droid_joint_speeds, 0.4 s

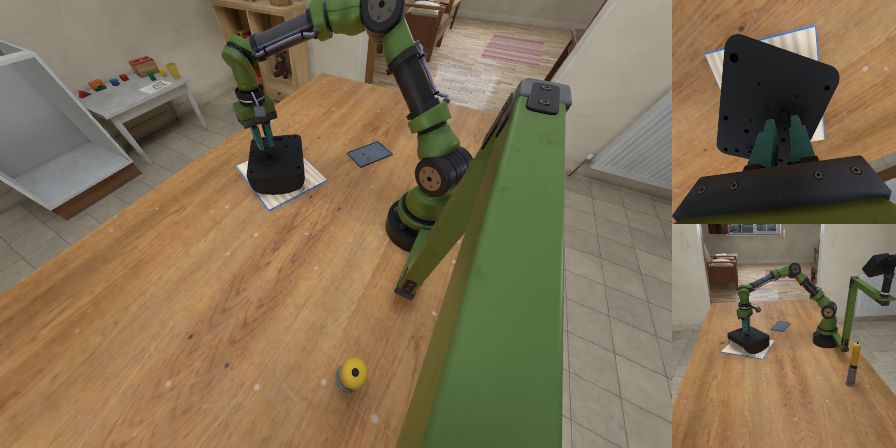R joints 26 42 46 80 -55 84 24, 491 27 135, 0 0 -100, 42 91 0, 21. Camera 16 436 537, 29 -51 -81, -87 -49 0

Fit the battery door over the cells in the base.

[0.00, 0.01, 0.00, 0.03, 0.00, -0.04, 0.02, 0.78]
